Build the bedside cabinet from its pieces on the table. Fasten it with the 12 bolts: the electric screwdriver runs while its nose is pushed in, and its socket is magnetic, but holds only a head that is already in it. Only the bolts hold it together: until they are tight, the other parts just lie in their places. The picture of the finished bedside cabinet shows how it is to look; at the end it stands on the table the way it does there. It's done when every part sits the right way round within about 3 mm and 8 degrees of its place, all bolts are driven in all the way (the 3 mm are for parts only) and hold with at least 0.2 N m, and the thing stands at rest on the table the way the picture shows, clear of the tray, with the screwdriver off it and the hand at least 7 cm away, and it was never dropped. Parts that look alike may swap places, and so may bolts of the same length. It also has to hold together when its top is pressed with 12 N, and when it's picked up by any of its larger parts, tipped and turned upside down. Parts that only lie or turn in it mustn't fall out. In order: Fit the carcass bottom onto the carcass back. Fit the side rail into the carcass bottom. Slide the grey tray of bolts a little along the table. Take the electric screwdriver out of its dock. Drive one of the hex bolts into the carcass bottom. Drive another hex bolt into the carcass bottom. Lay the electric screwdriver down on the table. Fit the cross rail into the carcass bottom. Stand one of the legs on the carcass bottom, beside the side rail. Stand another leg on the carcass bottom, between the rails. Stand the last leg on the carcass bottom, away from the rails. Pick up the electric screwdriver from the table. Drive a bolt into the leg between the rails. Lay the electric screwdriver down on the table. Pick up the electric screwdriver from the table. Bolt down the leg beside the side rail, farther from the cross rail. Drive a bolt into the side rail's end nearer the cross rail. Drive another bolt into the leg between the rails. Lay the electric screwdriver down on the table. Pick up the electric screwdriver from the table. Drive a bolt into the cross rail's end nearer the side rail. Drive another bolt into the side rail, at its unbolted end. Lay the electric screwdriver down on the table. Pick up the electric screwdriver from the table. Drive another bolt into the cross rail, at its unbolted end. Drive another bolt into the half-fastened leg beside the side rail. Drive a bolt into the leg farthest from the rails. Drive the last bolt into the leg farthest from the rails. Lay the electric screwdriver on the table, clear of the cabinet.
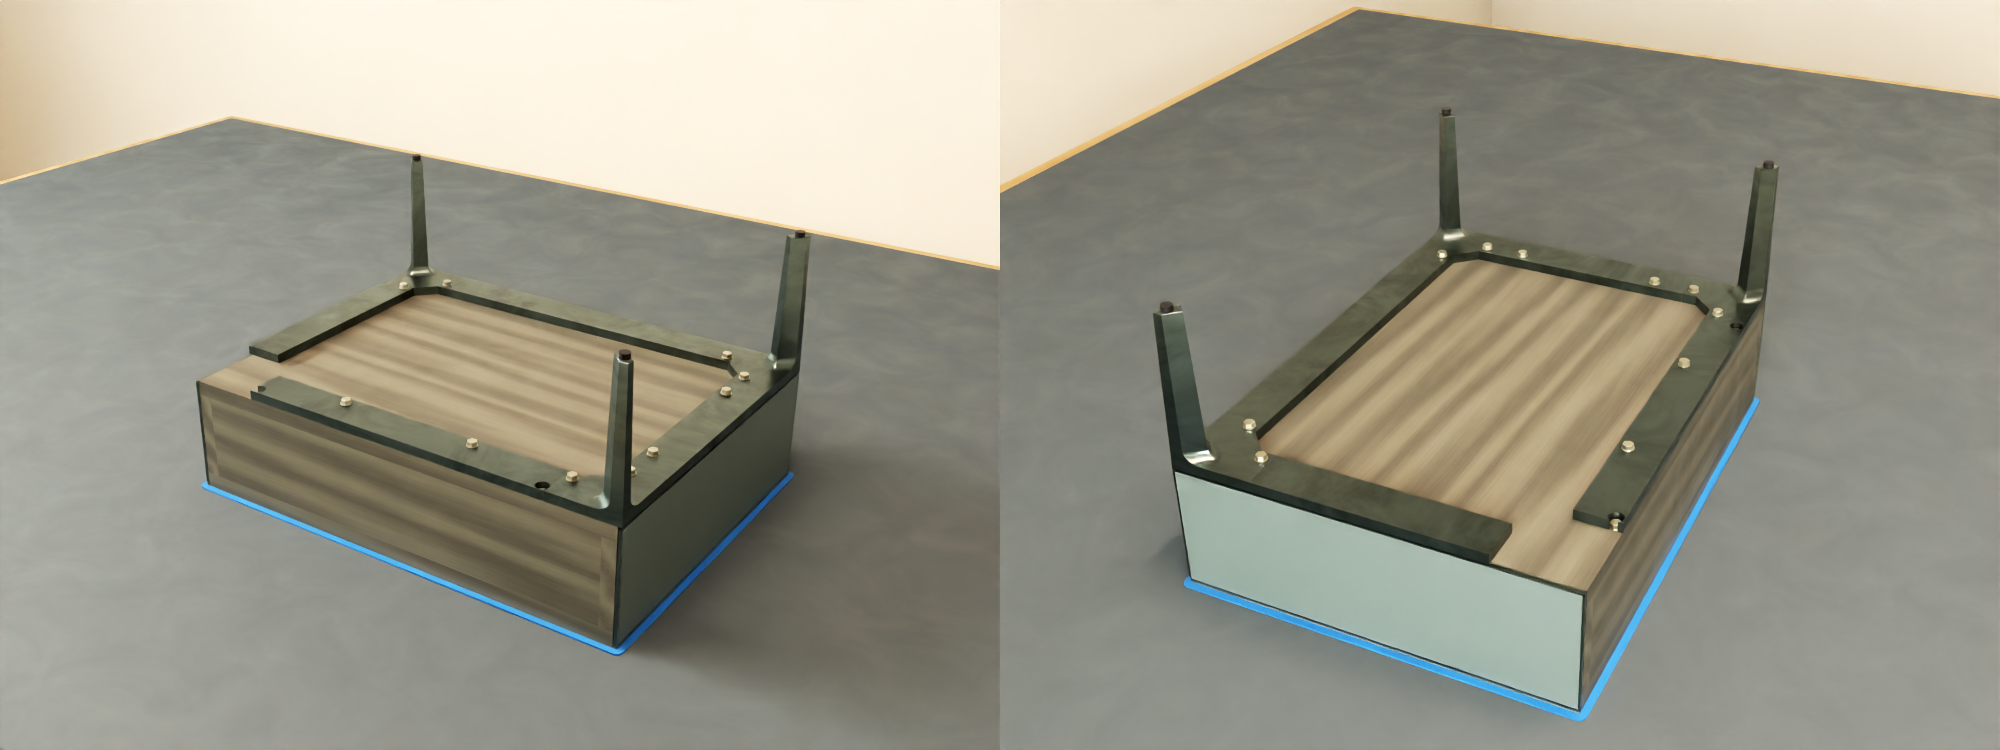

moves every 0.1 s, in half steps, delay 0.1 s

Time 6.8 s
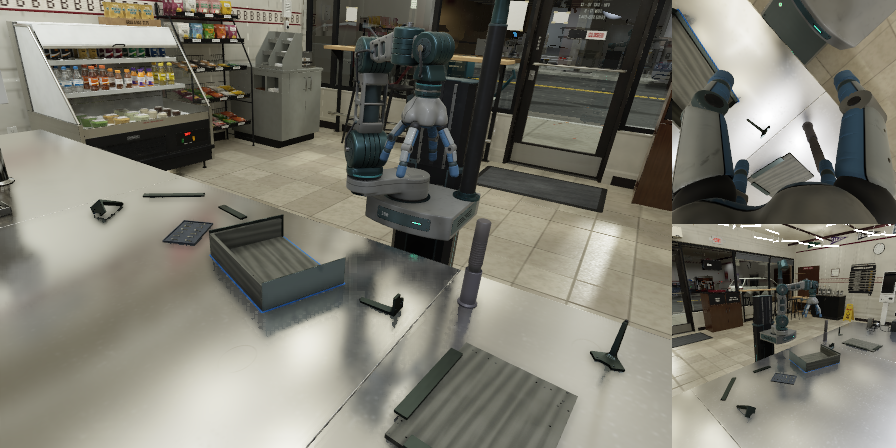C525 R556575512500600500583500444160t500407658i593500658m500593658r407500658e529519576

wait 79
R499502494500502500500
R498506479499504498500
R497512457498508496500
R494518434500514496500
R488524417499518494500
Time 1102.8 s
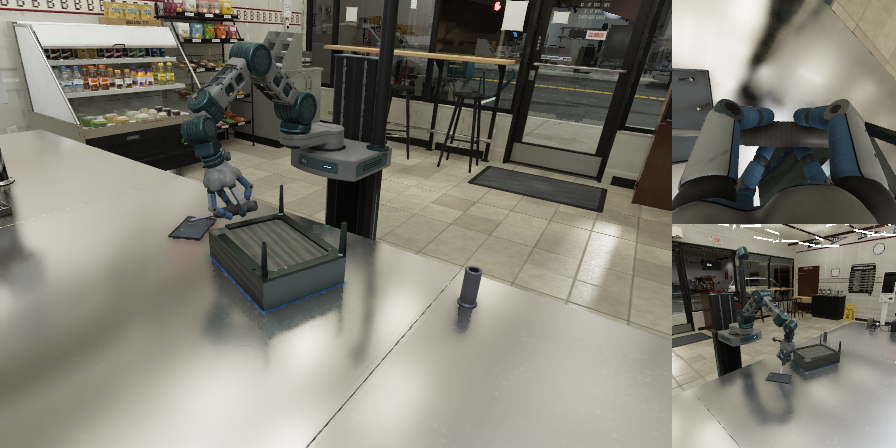C525 R434630553531594516565491425041t500469655i530500655m500529655r470500655e440527594

R508474485492510502500t501520491m506468482
R511464472487516502500t501520491m506468482
R513452462483522502500t501520491m506468482
R519442453479528502500t501520491m506468482
R523436448476534501500t501520491m506468482
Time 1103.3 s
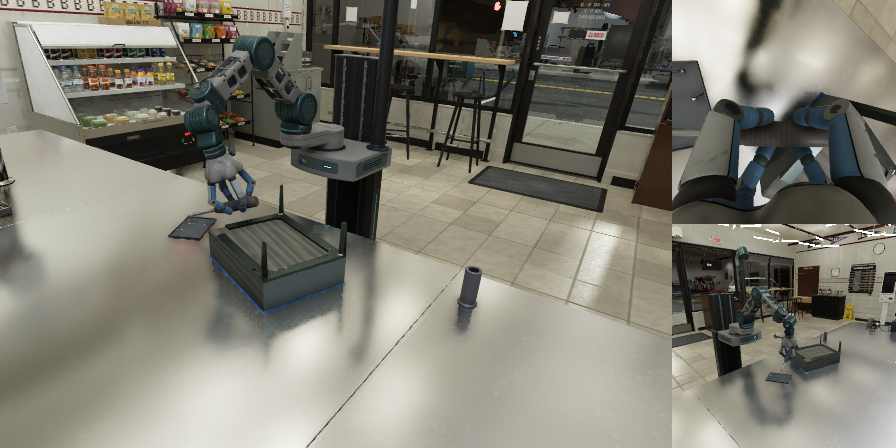C525 R437622546531595501554484417041t500469655i530500655m500529655r470500655e444519599

R524434441473536500500t501520491m506468482
R523434435472538498500t501520491m506468482
R526438431469538495500t501520491m506468482
R529440432468538494500t501520491m506468482
R531442433467540492500t501520491m506468482
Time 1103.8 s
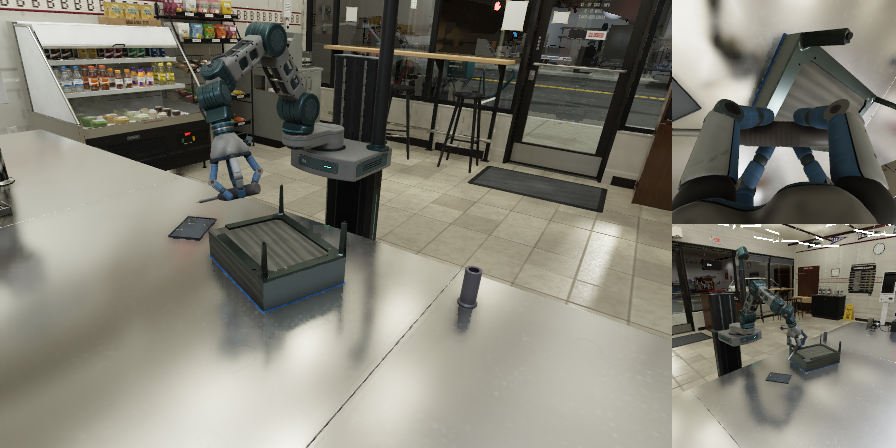C525 R443605528527591467523461411041t500469655i530500655m500529655r470500655e453511606

R531444431465540488500t501520491m506468482
R531446431464540486500t501520491m506468482
R529450428463538485500t501520491m506468482
R532454424462536483500t501520491m506468482
R533460423461536479500t501520491m506468482
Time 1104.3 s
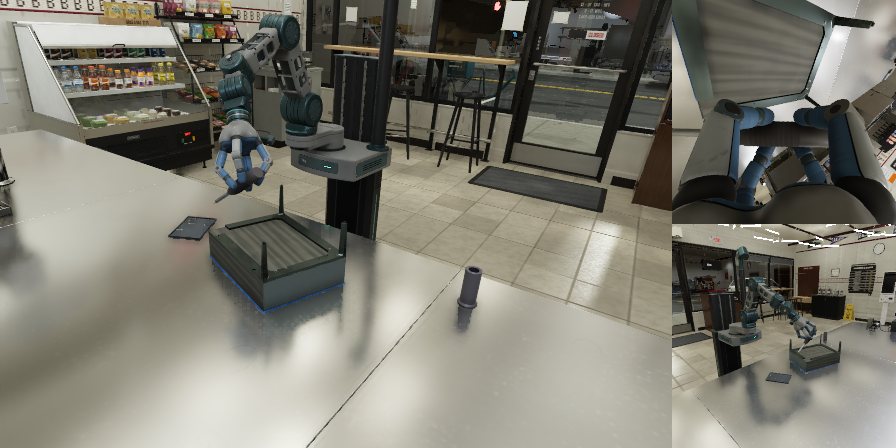C525 R450592510518574435490436424041t500469655i530500655m500529655r471500655e460507608

R532464424460534478500t501520491m506468482
R530470425460532478500t501520491m506468482
R527478424461530475500t501520491m506468482
R531484422458528474500t501520491m506468482
R531494422458526474500t501520491m506468482
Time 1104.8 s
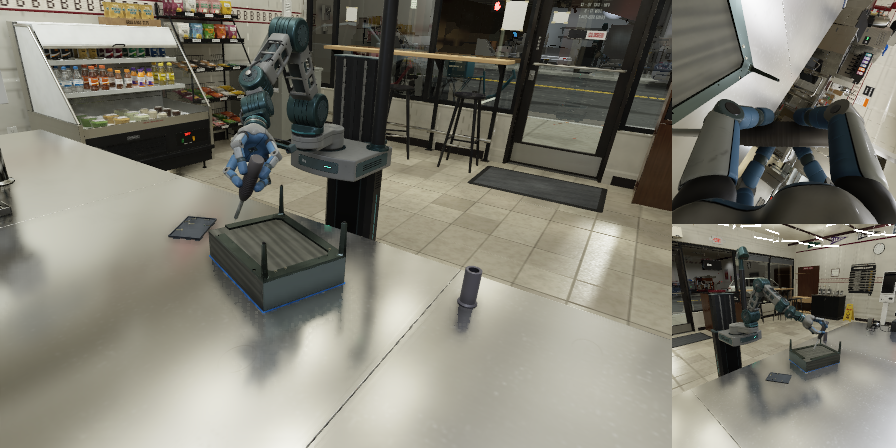C525 R459582486506539408452420463041t500469655i530500655m500529655r471500655e469511596

R532502429458522474500t501519491m506468482
R528510439462520477500t501519491m506468482
R522514454469516482500t501519491m506468482
R520516463478510487500t501519492m506468482
R513514476484506490500t501519492m506468482
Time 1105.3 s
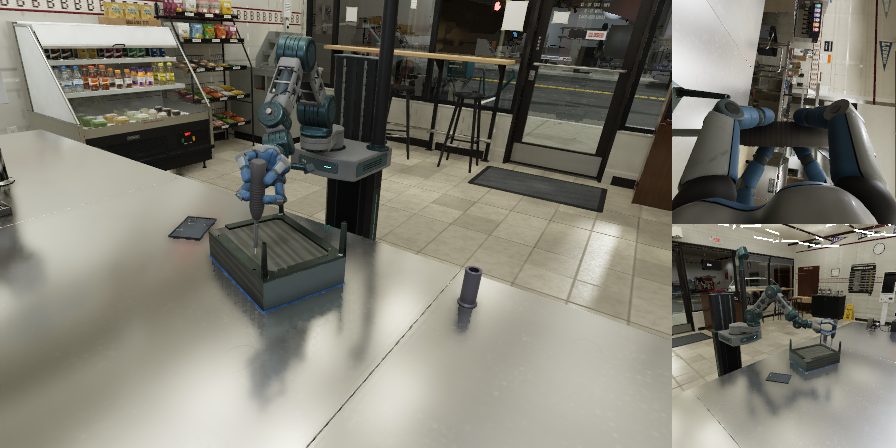C525 R465582469494507400433426499041t500470655i530500655m500529655r471500655e476525579

R504512489491504496500t501519492m506468482
Rt501519492m506468482
R500502500t501519492m506468482
Rt501519491m506468482
Rt501519491m506468482
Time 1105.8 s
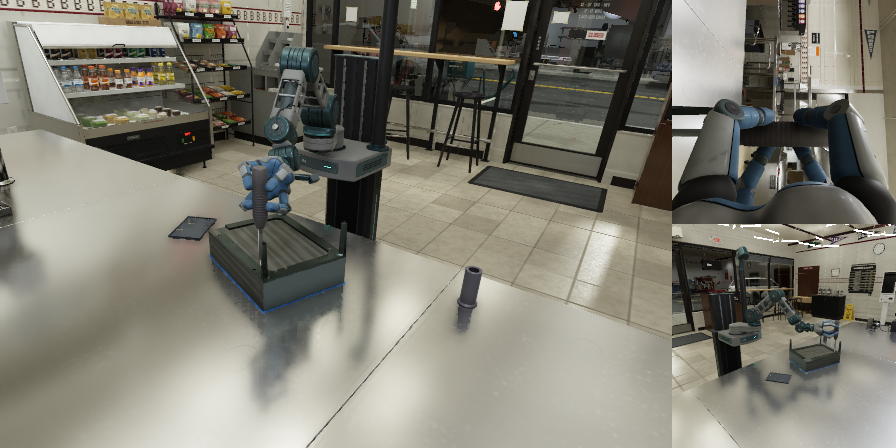C525 R466584467491501400430428505041t500470655i530500655m500529655r471500655e477528576

Rt501519492m506468482
Rt501519492m506468482
Rt501519492m506468482
Rt501519492m506468482
Rt501519492m506468482
Rt501519491m506468481
Rt501519491m506468481
Rt501519492m506468482
Rt501519492m506468482
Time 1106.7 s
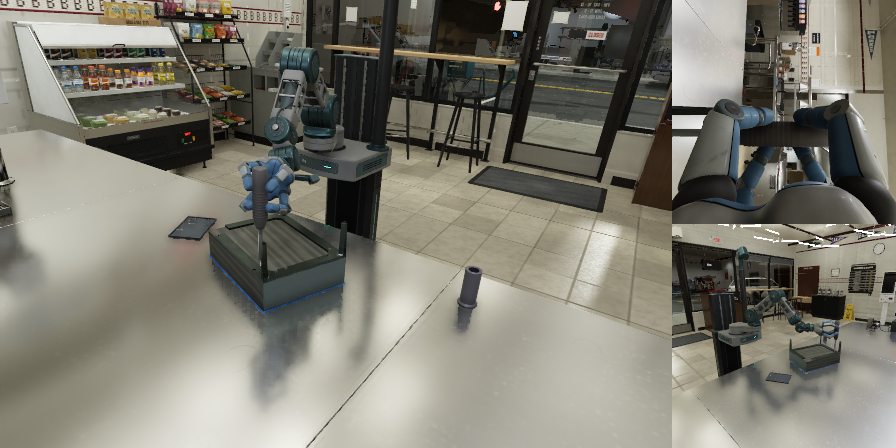C525 R466585467491502400430428505041t500470655i530500655m500529655r471500655e477528576

Rt501519492m506468482
R503500501t501519492m506468482
R505504502t501519492m506468482
R505508502t501519492m506468482
R501508502t501519491m506468482
R500506500t501519491m506468482
R500506500t501519492m506468482
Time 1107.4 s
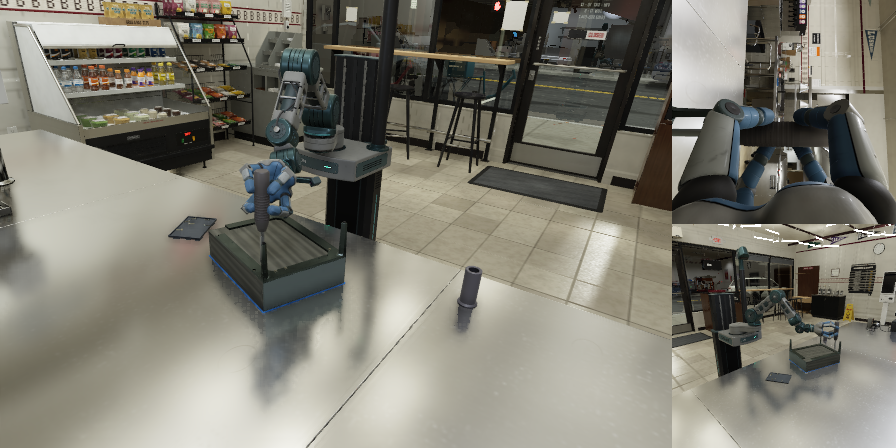C525 R467586467491502400430428505041t500469655i530500655m500529655r471500655e478529575

R502506499t501519492m506468482
R500506500t501519492m506468482
R500508500t501519492m506468482
R500498500t501519492m506468482
Rt501519492m506468482
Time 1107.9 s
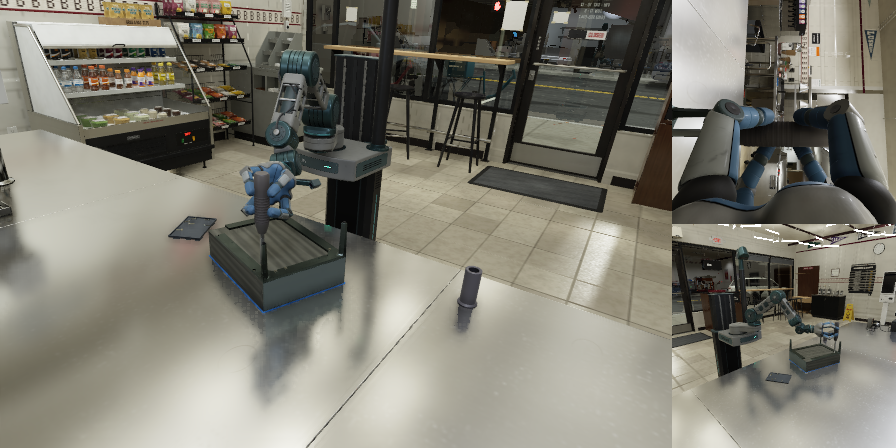C525 R467587467491501400430428505041t500470655i530500655m500529655r471500655e478530575

Rt501519492m506468482
Rt501519492m506468482
Rt501519492m506468482
Rt501519492m506468482
Rt501519492m506468482
R500502500t501519492m506468482
R497504499t501519492m506468482
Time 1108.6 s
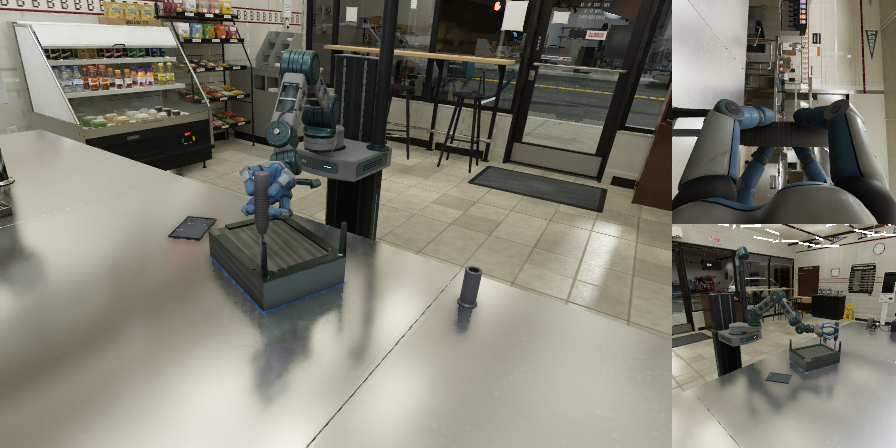C525 R467587467491502400430428505041t500470655i530500655m500529655r471500655e478529575

R497506499t501519492m506468482
Rt501519492m506468482
R499506498t501519492m506468482
R502506499t501519492m506468482
R503498501t501519491m506468482
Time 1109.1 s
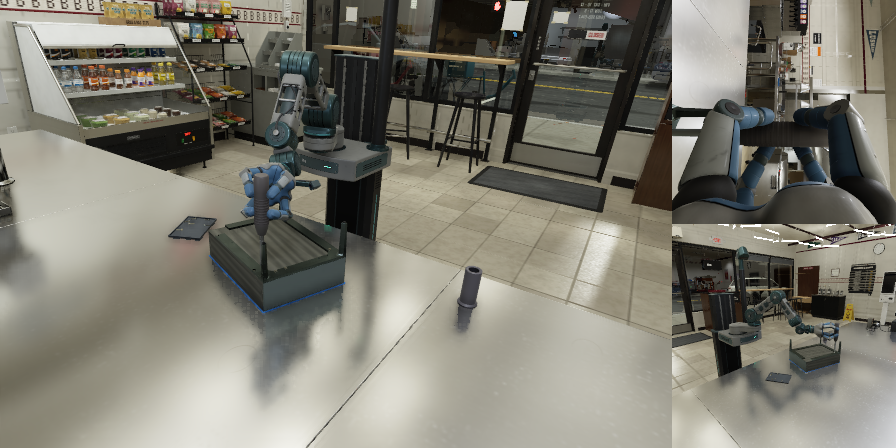C525 R467589466491502400430428505041t500469655i530500655m500529655r471500655e477530574

R502500504t501519491m506468482
R501506502t501519492m506468482
R500508504t501519492m506468482
R497506504t501519492m506468482
R496508502t501519492m506468482
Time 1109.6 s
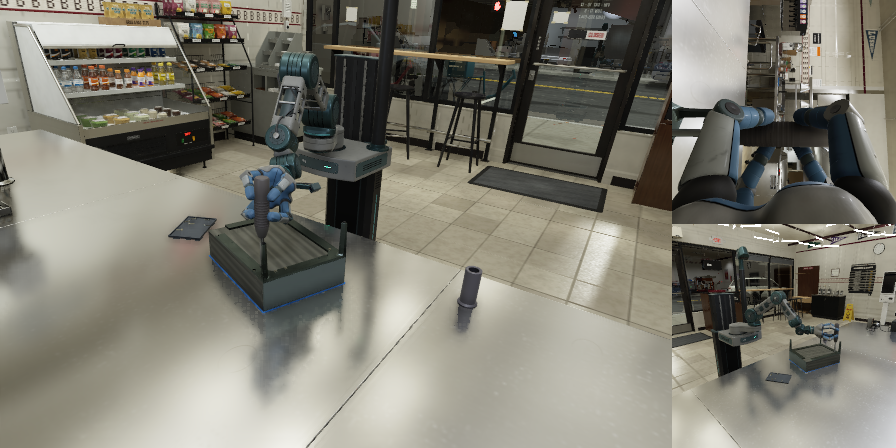C525 R467590467491501400431428505040t500470655i530500655m500529655r471500655e477531574

R496510500t501519492m506468482
R497508499t501519492m506468482
R498508496t501519492m506468482
Rt501519492m506468482
R501508497t501519492m506468482
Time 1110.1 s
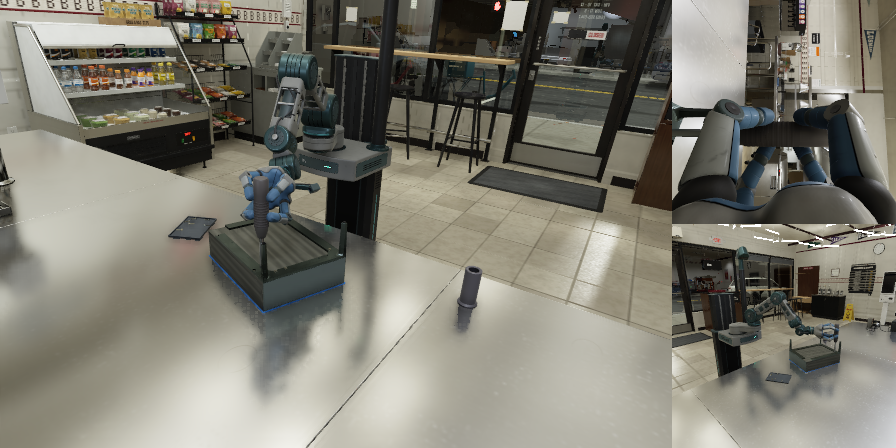C525 R467590466492501400430429505041t500470655i530500655m500529655r471500655e477532573

R504508498t501519492m506468482
R503508501t501519492m506468482
R499508503t501519492m506468482
Rt501519492m506468482
Rt501519492m506468482
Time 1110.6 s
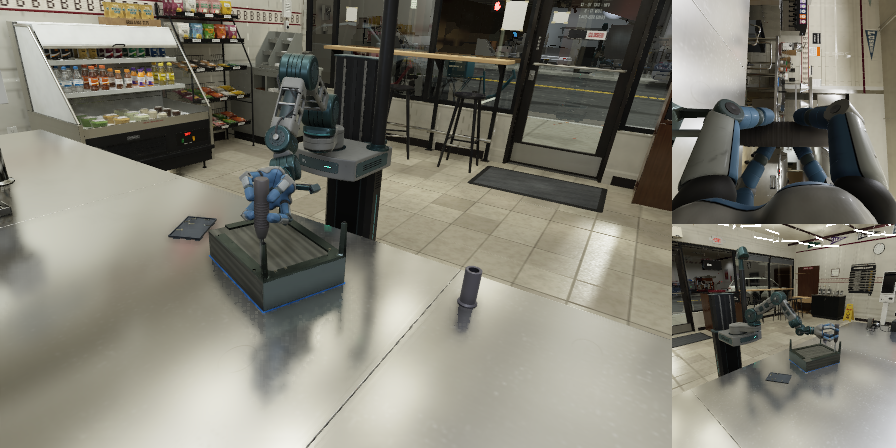C525 R467590466491501400430428505041t500470655i530500655m500529655r471500655e477532573

Rt501519492m506468482
Rt501519492m506468482
Rt501519492m506468482
Rt501519492m506468482
R501508502t501519492m506468482
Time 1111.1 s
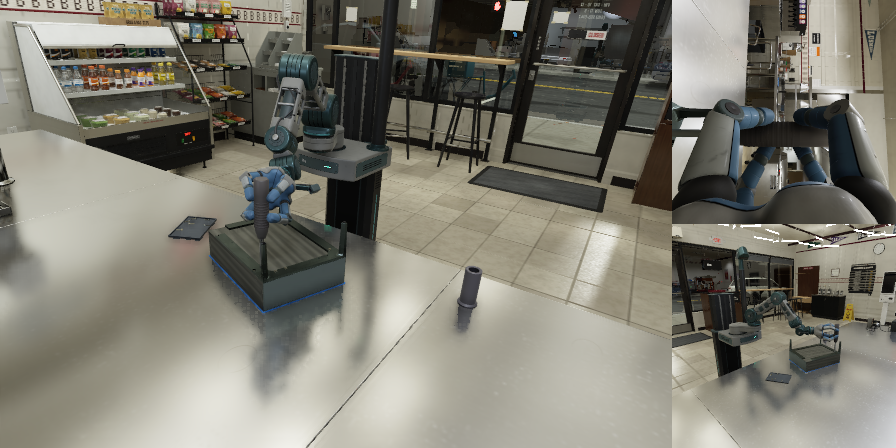C525 R467590466491501400430428505040t500470655i530500655m500529655r471500655e477532573

R501510502t501519492m506468482
R500512500t501519492m506468482
Rt501519492m506468482
Rt501519492m506468482
Rt501519492m506468482
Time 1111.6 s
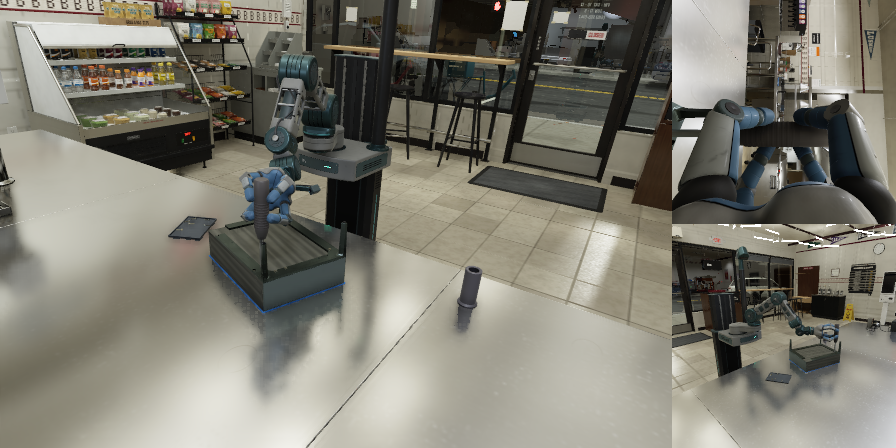C525 R467591466491501400431428505040t500470655i530500655m500529655r471500655e477532573

R500512500t501519492m506468482
Rt501519492m506468482
Rt501519492m506468482
Rt501519492m506468482
R499512503t501519492m506468482
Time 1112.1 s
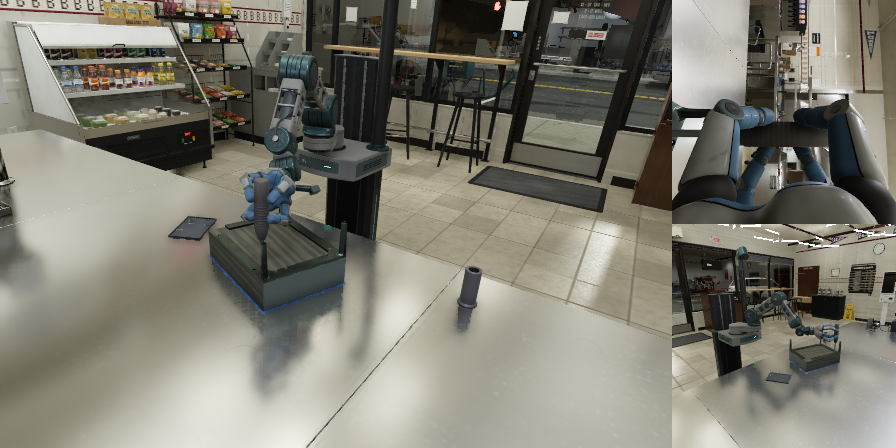C525 R467591466491501400431428505040t500470655i530500655m500529655r471500655e477533573

Rt501519492m506468482
Rt501519492m506468482
R500510500502500499500t501519492m506468482
Rt501519492m506468482
R500512500t501519492m506468482
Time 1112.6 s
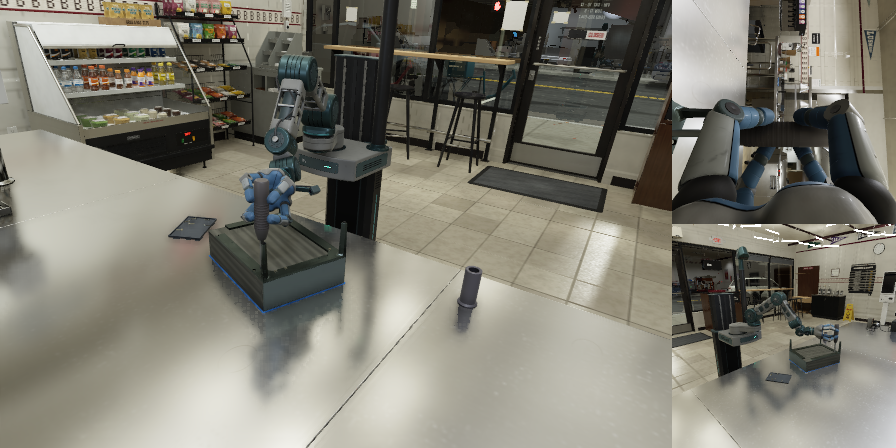C525 R467591467492500400430428506040t500470655i530500655m500529655r471500655e476533573

Rt501519492m506468482
Rt501519492m507468482
Rt501519492m507468482
Rt501519492m507468482
Rt501519492m507468482
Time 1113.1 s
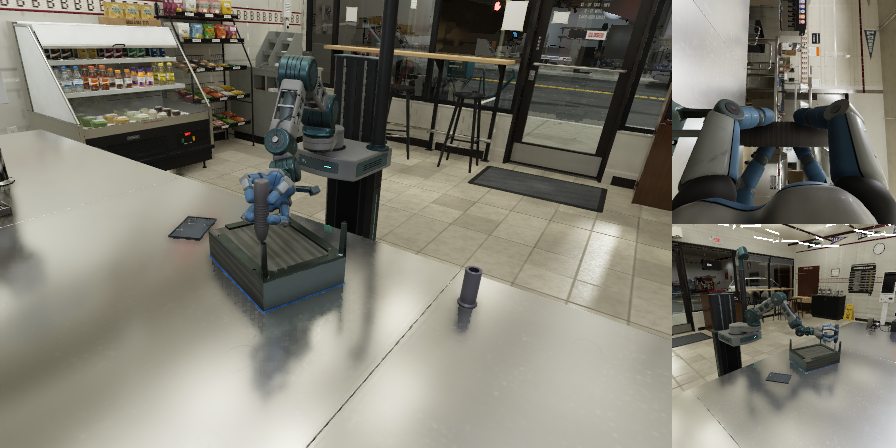C525 R467591466491501400430428506040t500470655i530500655m500529655r471500655e476533573

Rt501519492m507468482
R500512500t501519492m507468482
Rt501519492m507468482
Rt501519492m507468482
Rt501519492m507468482
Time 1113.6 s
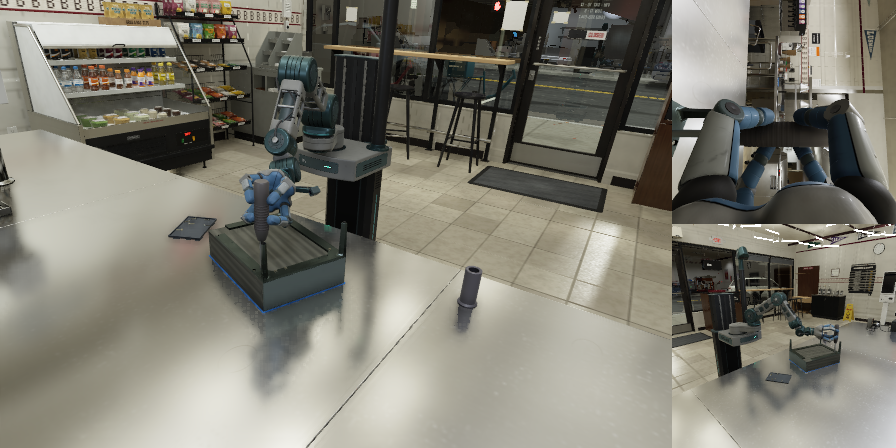C525 R467592466491501400430428506040t500470655i530500655m500529655r471500655e476533573

Rt501519492m507468482
Rt501519492m507468482
Rt501519492m507468482
R501512502t501519492m507468482
Rt501519492m507468482
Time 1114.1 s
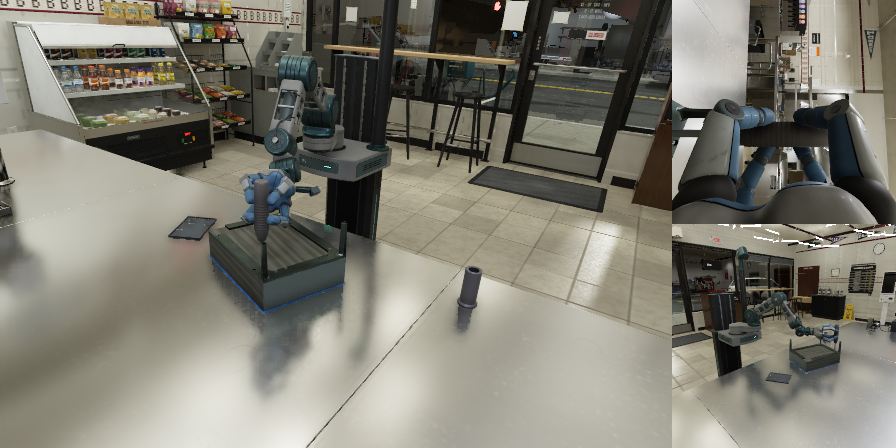C525 R467592466492501400430428506040t500470655i530500655m500529655r471500655e476533572

Rt501519492m507468482
Rt501519492m507468482
Rt501519492m507468482
R500512500t501519492m507468482
Rt501519492m507468482
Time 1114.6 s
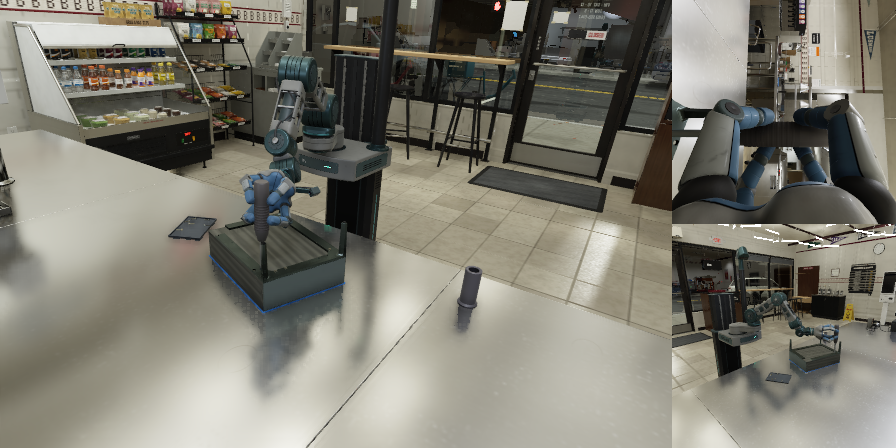C525 R467592467491500400430428506040t500470655i530500655m500529655r471500655e476534572

Rt501519492m507468482
Rt501519492m507468482
R500512500t501519491i468500482m507468481
Rt501518492i468500483m506467481
Rt501519492i468500483m507467481
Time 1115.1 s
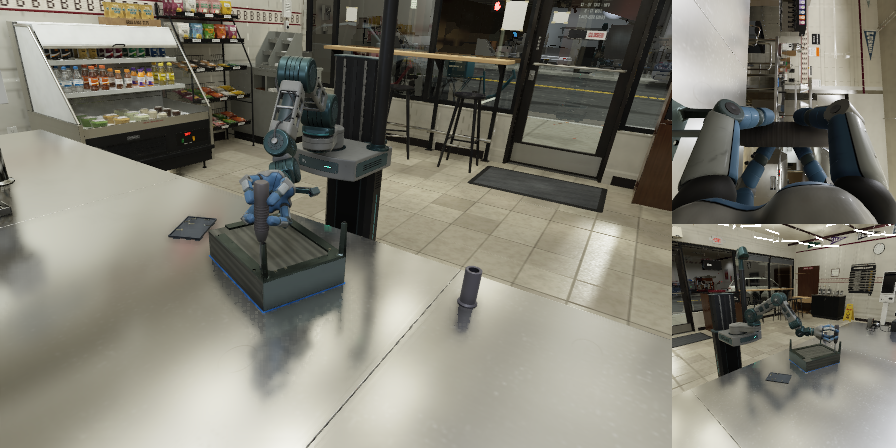C525 R467592466492500400430428505040t500470655i530500655m500529655r471500655e476534572

Rt501519492m507467481
Rt501519492m507467481
Rt501519492m507467481
Rt501519492m507467481
Rt501519492m507467481
R501512502t501519492m507467481
Rt501519492m507467481
Rt501519492m507467481
Rt501519492m507467481
R500514500t501519492m507467481
Rt501519492m507467481
R500512500t501519492m507467481
Rt501519492m507467481
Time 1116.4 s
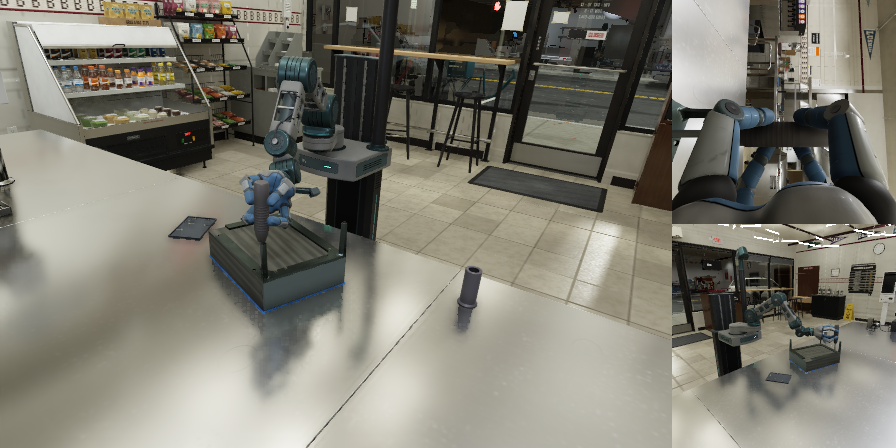C525 R467592466491500400430428506040t500470655i530500655m500529655r471500655e476534572

Rt501519492m507467481
Rt501519492m507467481
Rt501519492m507467481
Rt501519492m507467481
Rt501519492m507467481
Rt501519492m507467481
Rt501519492m507467481
Rt501519492m507467481
Rt501519492m507467481
Rt501519492m507467481
Rt501519492m507467481
Rt501518492m507467481
Rt501518492m507467481
Rt501518492m507467481
Rt501518492m507467481
Rt501518492m507467481
Rt501518492m507467481
Rt501518492m507467481
Rt501518492m507467481
Rt501518492m507467481
Rt501518492m507467481
Rt501518492m507467481
Rt501518492m507467481
Rt501518492m507467481
Rt501518492m507467481
Rt501518492m507467481
Rt501518492m507467481
Rt501518492m507467481
Rt501518492m507467481
Rt501518492m507467481
Rt501518492m507467481
R501512502t501518492m507467481
R501510502t501518492m507467481
R501506502t501518492m507467481
R500502500t501518492m507467481
R500496500t501518492m507467481
R500490500t501518492m507467481
R498486501t501518492m507467481
